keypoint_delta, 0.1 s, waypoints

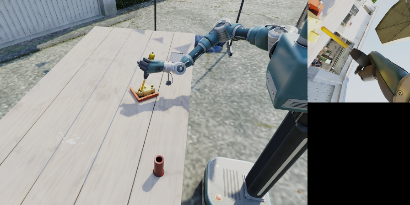R -87 582 934, -84 -11 53, -51 -19 -84, 0, tips 10 51 119, 19 38 118, 6 39 72, -10 40 71, -23 38 69. Base. Camera 1538, 0 69 73, 100 1 0

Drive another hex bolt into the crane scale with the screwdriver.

R497478479501512503496514496t509522489i502489492m500501497r500500496l502501491 B500500500
